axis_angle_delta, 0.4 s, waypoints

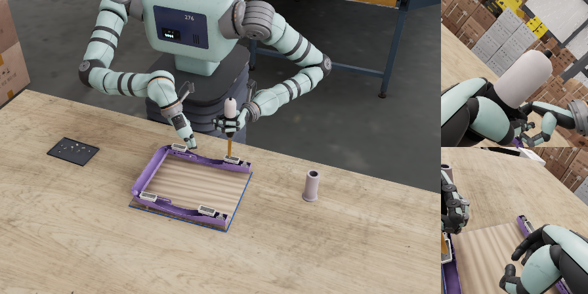R 404 175 149, -35 16 -92, 76 62 -18, 2, tips 15 29 90, 15 50 91, 5 37 62. L 349 222 203, 50 -87 2, -87 -50 4, 0, tips 13 -31 102, 17 -37 103, 4 -35 101. Base. Camera 1477 688 1132, -71 -28 -64, -37 93 1

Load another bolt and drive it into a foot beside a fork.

right position: 0.0 0.0 0.0; gripper: 0.2; thumb: 0.0 0.0 -0.1; index: 0.0 0.0 0.0; middle: 0.0 0.0 0.0
left position: -0.1 -0.1 -0.7; rotation: 0.86 0.50 0.05 0.3; thumb: 0.6 -1.7 -0.6; index: -0.3 2.1 -1.4; middle: 0.0 0.0 0.0
